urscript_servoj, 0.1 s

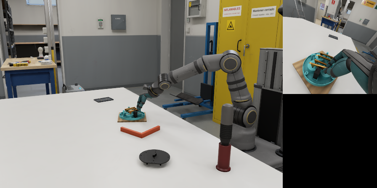R joints -4 12 -45 107 -30 24 89, 443 -338 59, 44 -8 -89, -8 -100 5, 0, tips 13 33 104, 14 47 105, 6 38 54. Torso joints 310. Base. Camera 954 858 448, -39 -89 -23, -91 41 -1
servoj([-0.0755, 0.2172, -0.7789, 1.8722, -0.5149, 0.4259, 1.5598])
rq_move(255)
set_thumb([0.013, 0.033, 0.104])
set_index([0.014, 0.047, 0.105])
set_middle([0.006, 0.038, 0.054])
set_torso([0.310])
set_base([0.000, 0.000, 0.0000])

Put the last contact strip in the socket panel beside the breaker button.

servoj([-0.0690, 0.2358, -0.7699, 1.8599, -0.5065, 0.4418, 1.5474])
set_thumb([0.013, 0.038, 0.103])
set_index([0.014, 0.041, 0.103])
